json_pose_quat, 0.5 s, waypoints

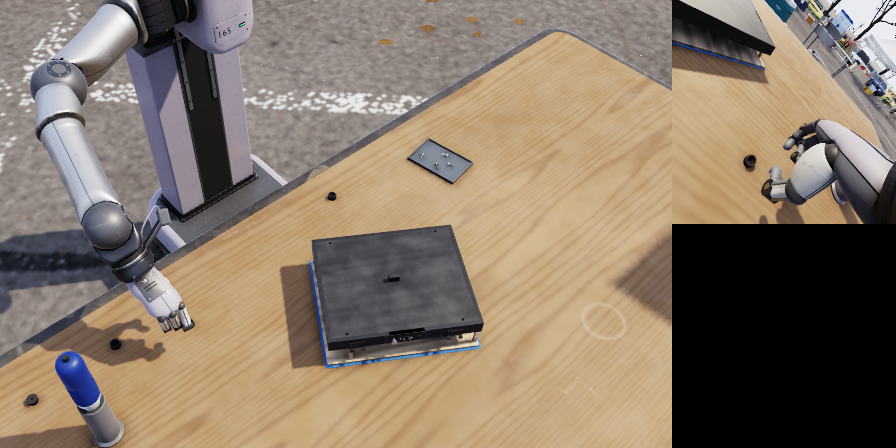R 574 -458 810, -5 11 -99, 100 -2 -5, 16, tips 14 19 90, 14 60 92, 6 36 62, -8 34 55. Base. Camera 1203 -682 1788, -47 43 -77, 66 75 1
{"arm": {"position": [0.574, -0.458, 0.810], "rotation": [0.056, -0.714, -0.698, -0.022], "gripper": 0.016, "thumb": [0.014, 0.019, 0.090], "index": [0.014, 0.060, 0.092], "middle": [0.006, 0.036, 0.062], "ring": [-0.008, 0.034, 0.055]}, "base": [0.000, 0.000, 0.000]}

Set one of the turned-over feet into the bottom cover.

{"arm": {"position": [0.575, -0.456, 0.808], "rotation": [0.051, -0.709, -0.703, -0.014], "thumb": [0.014, 0.020, 0.090], "ring": [-0.008, 0.034, 0.056]}}
